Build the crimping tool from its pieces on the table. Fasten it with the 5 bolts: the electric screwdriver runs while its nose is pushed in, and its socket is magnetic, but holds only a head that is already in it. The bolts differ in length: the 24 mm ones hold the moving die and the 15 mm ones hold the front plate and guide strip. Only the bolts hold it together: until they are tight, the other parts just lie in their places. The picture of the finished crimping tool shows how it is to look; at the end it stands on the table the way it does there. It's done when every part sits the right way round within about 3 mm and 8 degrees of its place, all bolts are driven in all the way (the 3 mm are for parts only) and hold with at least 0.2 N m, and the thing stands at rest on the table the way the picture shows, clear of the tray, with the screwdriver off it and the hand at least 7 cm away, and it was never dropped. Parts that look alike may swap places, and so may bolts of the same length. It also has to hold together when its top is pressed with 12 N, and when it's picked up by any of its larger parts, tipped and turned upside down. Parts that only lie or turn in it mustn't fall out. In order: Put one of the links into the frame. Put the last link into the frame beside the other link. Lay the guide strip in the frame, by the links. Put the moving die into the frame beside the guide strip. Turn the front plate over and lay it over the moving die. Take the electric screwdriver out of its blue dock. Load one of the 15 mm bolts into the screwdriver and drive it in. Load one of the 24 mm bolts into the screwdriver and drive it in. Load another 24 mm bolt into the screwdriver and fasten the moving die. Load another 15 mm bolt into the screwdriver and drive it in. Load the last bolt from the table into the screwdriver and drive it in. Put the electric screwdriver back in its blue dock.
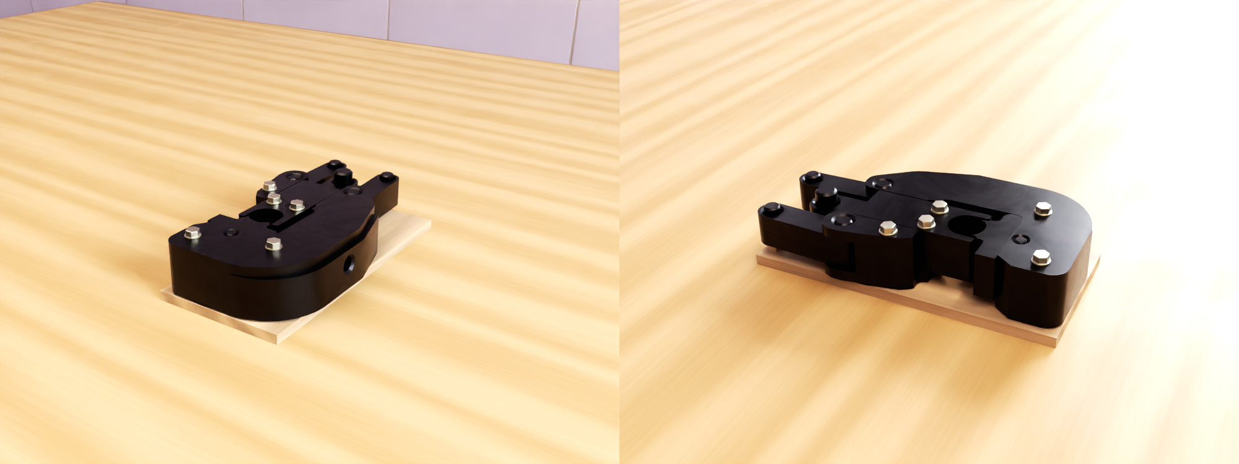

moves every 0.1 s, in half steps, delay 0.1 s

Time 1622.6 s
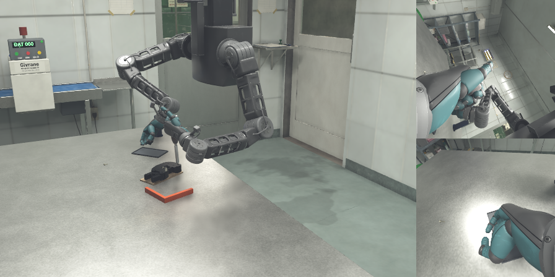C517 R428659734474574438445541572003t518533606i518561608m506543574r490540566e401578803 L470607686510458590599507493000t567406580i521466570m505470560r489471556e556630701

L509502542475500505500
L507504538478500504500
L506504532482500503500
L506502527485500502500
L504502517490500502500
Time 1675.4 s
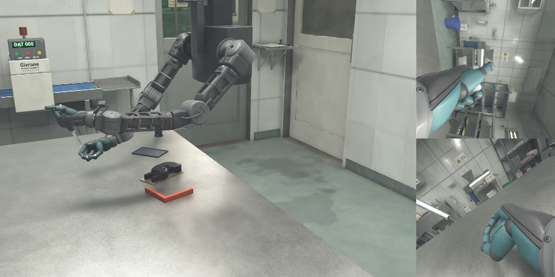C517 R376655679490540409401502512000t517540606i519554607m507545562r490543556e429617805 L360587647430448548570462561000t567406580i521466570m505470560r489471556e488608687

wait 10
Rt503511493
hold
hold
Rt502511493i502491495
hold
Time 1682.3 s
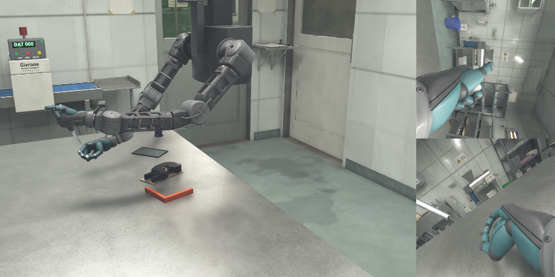C517 R376655679490540409401502512000t520540606i521554608m507545562r490543556e429617805 L360587647430448548570462561000t567406580i521466570m505470560r489471556e488608687

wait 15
Rt503512492
hold
hold
hold
hold
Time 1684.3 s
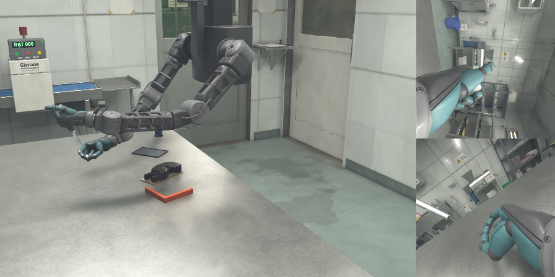C517 R376655679490540409401502512000t520540606i521554608m507545562r490543556e429617805 L360587647430448548570462561000t567406580i521466570m505470560r489471556e488608687

hold
hold
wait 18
L500504503
L502516507503498500500
L506530511
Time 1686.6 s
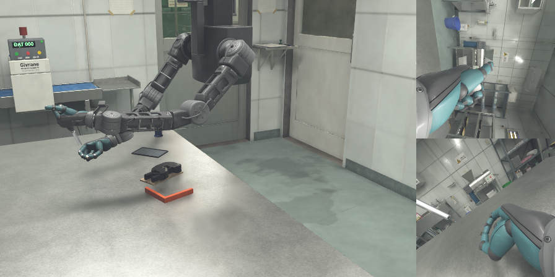C517 R376655679490540409401502512000t520540606i521554608m507545562r490543556e429617805 L360587648430448548570462561000t567406580i521466570m505470560r489471556e488608687

L510542516504498501500
L508544518503498503500
L507542517503498503500e506518521
L505538515504498501500
L504532511504498501500
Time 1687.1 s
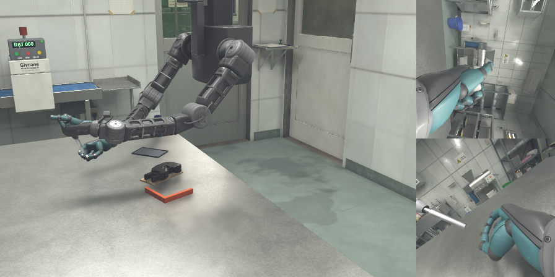C517 R376655679490540409401502512000t520540606i521554608m507545562r490543556e429618805 L363599652430445544569461561000t567406580i521466570m505470560r489471556e490614694

L502522507
L500510503
hold
hold
hold
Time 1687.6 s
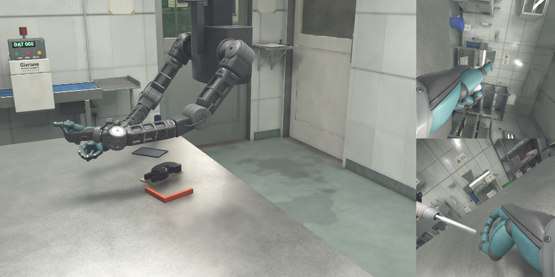C517 R376655679490540409401502512000t520540606i521554608m507545562r490543556e429618805 L363603653430443543569460561000t567406580i521466570m505470560r489471556e490615696

hold
hold
hold
hold
hold
Rt502512491
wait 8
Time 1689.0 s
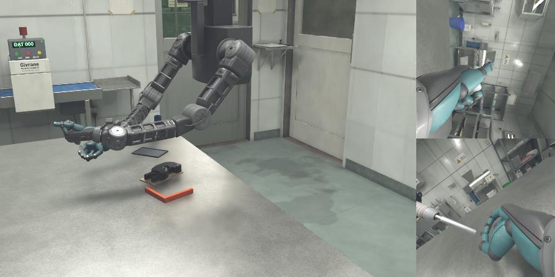C517 R376655679490540409401502512000t520540606i521554608m507545562r490543556e429618805 L363603653430444543569460561000t567406580i521466570m505470560r489471556e490615696

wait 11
Ri499491495
hold
Ri500492496
Ri501493497
hold
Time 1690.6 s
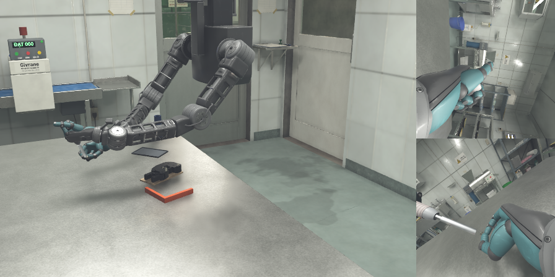C517 R376655679490540409401502512000t521540606i519553607m507545562r490543556e429618805 L363603653430444543569460561000t567406580i521466570m505470560r489471556e490615696

hold
hold
hold
hold
Rt500513491
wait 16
Rt499512490
hold
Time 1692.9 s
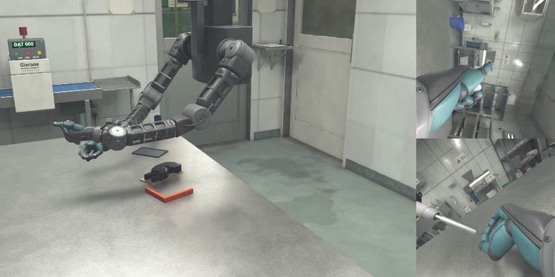C517 R376655679490540409401502512000t521541606i519554607m507545562r490543556e429618805 L363603653430444543569460561000t567406580i521466570m505470560r489471556e490615696

hold
hold
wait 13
Rt499512490
hold
hold
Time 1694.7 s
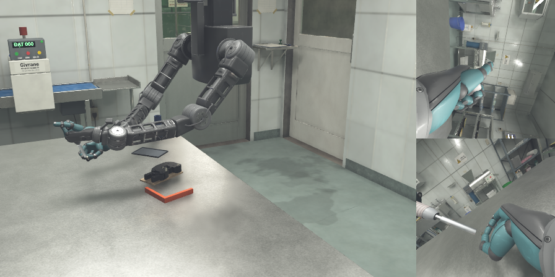C517 R376655679490540409401502512000t519541606i519554608m507545562r490543556e429618805 L363603653430444543569460561000t567406580i521466570m505470560r489471556e490615696

Ri502492496
hold
hold
hold
hold
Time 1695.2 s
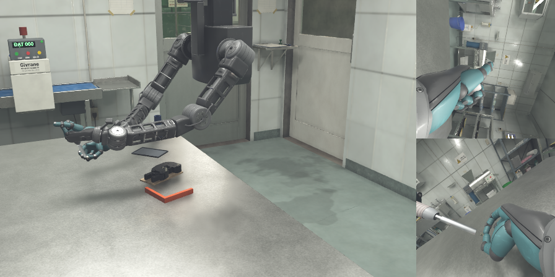C517 R376655679490540409401502512000t517542605i521554608m507545562r490543556e429618805 L363603653430444543569460561000t567406580i521466570m505470560r489471556e490615696

Rt502507497i500490493
Ri500490494
Rt502507497
Rt502508496
hold
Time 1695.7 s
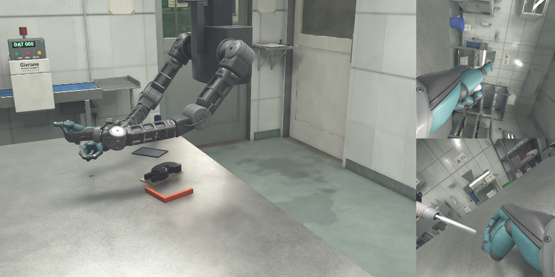C517 R376655679490540409401502512000t517543604i519551607m507545562r490543556e429618805 L363603653430444543569460561000t567406580i521466570m505470560r489471556e490615696

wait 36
R500500500499500502500
R500498497500496503500
R500500500501500498500
hold
hold
hold
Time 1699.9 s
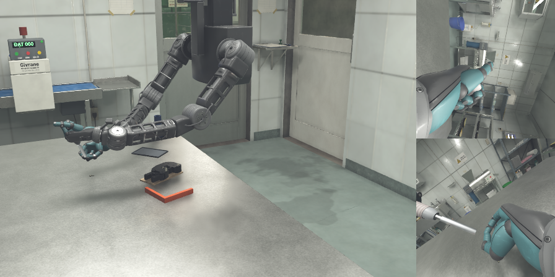C517 R376655679490540409401503512000t517543604i519551607m507545562r490543556e429618805 L363603653430444543569460561000t567406580i521466570m505470560r489471556e490615696

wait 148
L500494497
L501488493
L499478483
L497464473
L495458466
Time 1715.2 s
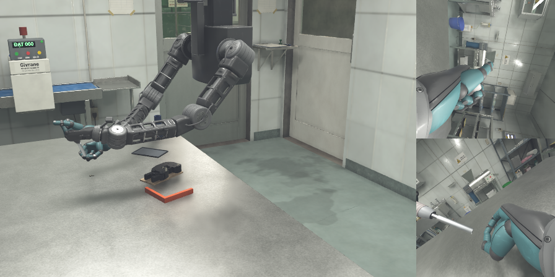C517 R377655679490540409401503512000t517543604i519551607m507545562r490543556e429618805 L364601651430444543569460561000t567406580i521466570m505470560r489471556e490614695

L495462466
L497474476
L498488490
hold
hold
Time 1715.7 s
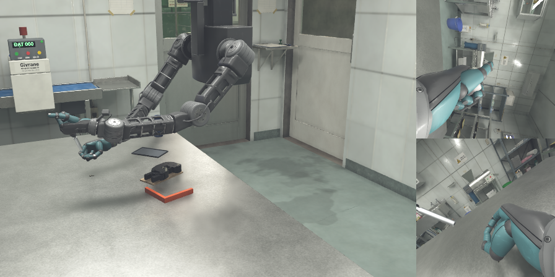C517 R376655679490540409401503512000t517543604i519551607m507545562r490543556e429618805 L363593645430444543569460561000t567406580i521466570m505470560r489471556e488610690

hold
hold
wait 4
B502500503
B511499512
B524497525
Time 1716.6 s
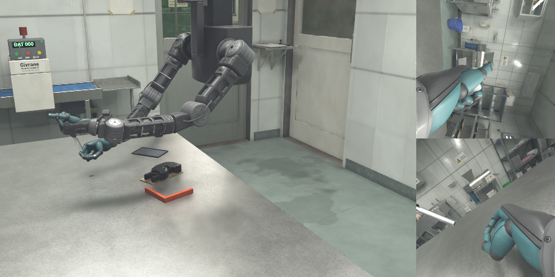C517 R377655678491540409401503511000t517543604i519551607m507545562r490543556e429618804 L363593644429444543568460561000t567406580i521466570m505470560r489471556e488610689

B536495538
B547493549
B555490557
B559487563
B559484565
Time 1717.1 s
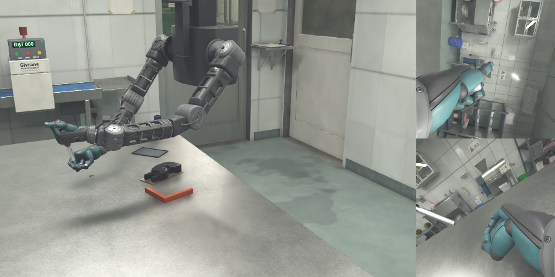C517 R375655646507540409400503494000t517543604i519551607m507545562r490543556e408618783 L368593610423444530557460572000t567406580i521466570m505470560r489471556e484610678

B557482563
B552481558
B543481550
B533483539
B522488526
